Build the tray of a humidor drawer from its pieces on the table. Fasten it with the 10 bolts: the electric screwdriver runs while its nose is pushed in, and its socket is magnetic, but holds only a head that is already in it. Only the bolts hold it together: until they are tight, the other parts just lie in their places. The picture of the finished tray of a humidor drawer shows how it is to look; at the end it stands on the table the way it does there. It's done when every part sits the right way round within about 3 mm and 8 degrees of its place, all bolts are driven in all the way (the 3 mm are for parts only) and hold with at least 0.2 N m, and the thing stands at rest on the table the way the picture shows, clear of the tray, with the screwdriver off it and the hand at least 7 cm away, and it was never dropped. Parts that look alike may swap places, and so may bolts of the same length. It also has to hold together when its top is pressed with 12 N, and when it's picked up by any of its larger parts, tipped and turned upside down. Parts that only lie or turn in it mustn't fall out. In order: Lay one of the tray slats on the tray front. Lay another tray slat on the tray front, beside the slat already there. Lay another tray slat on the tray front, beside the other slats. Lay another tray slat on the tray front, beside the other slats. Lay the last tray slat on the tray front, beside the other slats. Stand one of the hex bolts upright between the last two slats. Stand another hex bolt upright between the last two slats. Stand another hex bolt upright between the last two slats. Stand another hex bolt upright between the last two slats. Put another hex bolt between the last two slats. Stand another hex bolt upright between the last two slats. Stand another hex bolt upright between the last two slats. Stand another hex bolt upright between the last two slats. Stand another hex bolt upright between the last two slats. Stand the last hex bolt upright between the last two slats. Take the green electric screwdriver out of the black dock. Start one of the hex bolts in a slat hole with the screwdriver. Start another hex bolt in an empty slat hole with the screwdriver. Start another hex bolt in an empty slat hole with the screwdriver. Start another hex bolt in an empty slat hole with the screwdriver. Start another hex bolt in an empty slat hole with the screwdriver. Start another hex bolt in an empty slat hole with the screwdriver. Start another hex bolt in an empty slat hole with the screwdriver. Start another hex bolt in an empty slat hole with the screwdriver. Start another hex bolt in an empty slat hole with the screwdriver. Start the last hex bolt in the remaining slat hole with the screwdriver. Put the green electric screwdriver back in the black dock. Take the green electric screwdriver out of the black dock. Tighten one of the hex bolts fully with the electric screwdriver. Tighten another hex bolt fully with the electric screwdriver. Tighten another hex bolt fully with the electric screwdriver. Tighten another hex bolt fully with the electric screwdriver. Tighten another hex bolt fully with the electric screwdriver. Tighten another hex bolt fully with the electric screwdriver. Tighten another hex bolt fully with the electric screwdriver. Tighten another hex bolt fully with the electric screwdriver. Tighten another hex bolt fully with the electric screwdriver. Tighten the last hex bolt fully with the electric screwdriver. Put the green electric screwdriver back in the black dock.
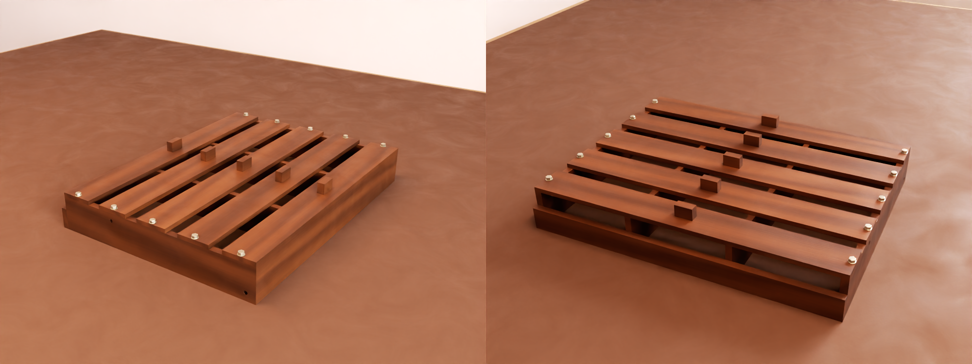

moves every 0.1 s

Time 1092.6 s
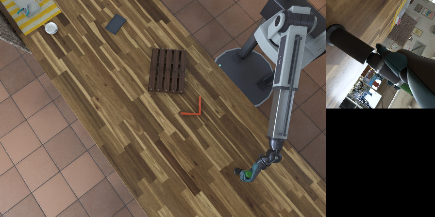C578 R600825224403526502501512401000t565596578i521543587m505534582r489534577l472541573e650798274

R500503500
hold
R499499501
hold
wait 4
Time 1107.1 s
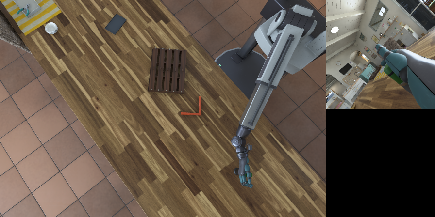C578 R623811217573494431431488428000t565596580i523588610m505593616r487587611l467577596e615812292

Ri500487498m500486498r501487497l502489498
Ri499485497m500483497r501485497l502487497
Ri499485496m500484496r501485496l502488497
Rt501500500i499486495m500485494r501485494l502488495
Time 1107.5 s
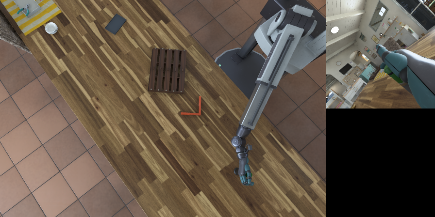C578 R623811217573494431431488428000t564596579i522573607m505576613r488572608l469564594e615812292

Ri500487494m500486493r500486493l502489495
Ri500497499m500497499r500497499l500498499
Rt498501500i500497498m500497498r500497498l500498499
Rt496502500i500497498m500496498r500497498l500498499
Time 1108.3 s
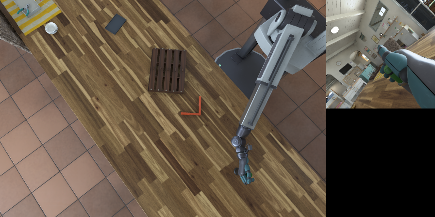C578 R623811217573494431431488428000t559598579i522556597m505557603r488554598l471552587e615812292

Rt496502499i499495496m500495495r500496496l501498498
Ri499496495m500495495r500496496l500498498
Rt497501499i500496495m500495495r500496496l500498498
Ri500496495m500496495r500496496l500498498
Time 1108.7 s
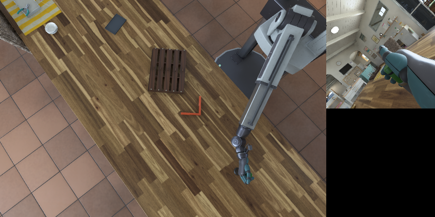C578 R623811217573494431431488428000t555600578i522551591m505551596r489549593l471549585e615812292

Ri500496495m500496495r500497496
Rt499500500i500497495m500496494r500497496l500498498
Ri500497495m500497494r500497496
Ri500497495m500497494r500497496l500498498
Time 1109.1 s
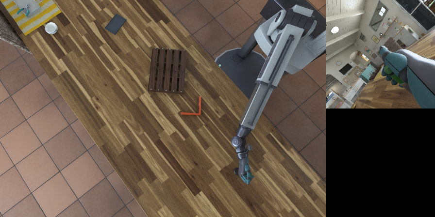C578 R623811217573494432431488428000t554600578i522547586m505547589r489545588l471547583e615812292

Rt502500501i500497495m500497494r500497495
Rt505498501i500497495m500497494r500497495l501498498
Rt507497501i500498495m500498494r500498495
Rt507497501i500498495m500498494r500498495
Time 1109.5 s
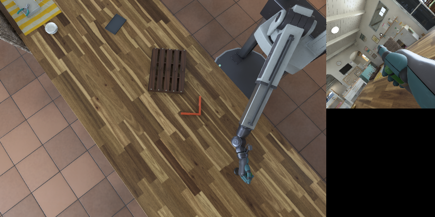C578 R623811216573494432431488428000t560597579i522545584m505544583r489542583l472546582e615812292

Ri500498495m500498494r500498495l500498498
Ri500498495r500498495
Ri500498495m500498494r500498495l500498498
Ri500498495
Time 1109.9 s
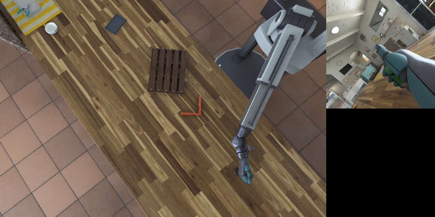C578 R623811216573494432431488428000t565595580i522544582m505542581r489541580l472545581e615812292

Ri500498495m500499494r500498495l500498498
Ri500498495m500499494
hold
Ri500498495m500499494l500499498
hold
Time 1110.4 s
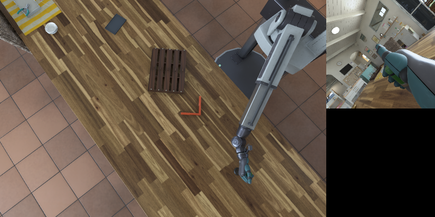C578 R623811216573493432431488428000t565595579i522544582m505541580r489540579l472544580e615813291

Rm500499494
Ri500498495r500499495l500499498
Rm500499494
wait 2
Rm500499494
hold
R498498501
R499492499500500500500i500498495l500499498
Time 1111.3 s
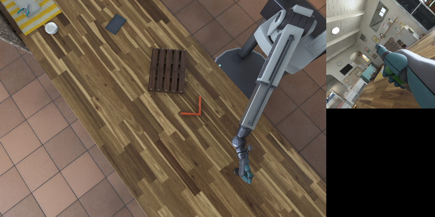C578 R623811216573493432431488428000t565595579i521543581m505540580r489540579l472543579e615812291

R499483498m500499494
R500472498500500500500i500498494r500499495l500499498
R501465499m500499494
R500462500r500499495l500499498
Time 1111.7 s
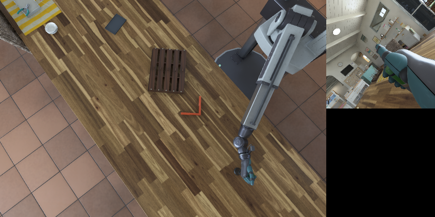C578 R624801215573492432431488428000t565595579i521542581m505539579r489539578l472543578e615804291

R500462501r500499495
R499464501m500499494l500499498
R499469501r500499495
R499478501
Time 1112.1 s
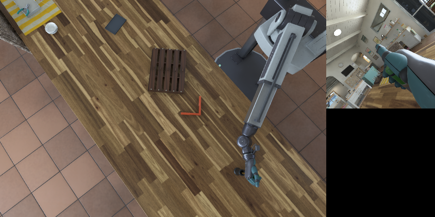C578 R624786215573492432431488428000t565595579i521542581m505539578r489538577l472542577e615791292

R499487501l500499498
R499494500r500499495
hold
hold
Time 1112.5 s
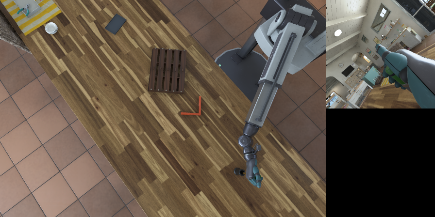C578 R624783215573492432431488428000t565595579i521542580m505539578r489538577l472542577e616789292

hold
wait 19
R498499501
R494498505501501500500
R489498510
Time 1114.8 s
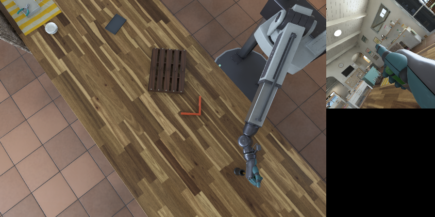C578 R623783216572492431431488429000t565595579i521542580m505539578r489538577l472542577e615789292

R482498518500502501500
R476498524500503500500
R470497531500504500500
R466497536500504500500
